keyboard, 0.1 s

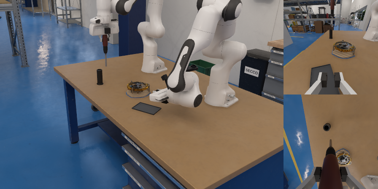R -236 382 1764, 1 100 -1, 83 0 56, 35. L 97 595 1397, -69 14 71, 72 0 69, 14. Camera 713, 1 40 92, 100 -2 0

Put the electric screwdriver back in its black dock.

R> a16 f2 w11 x10
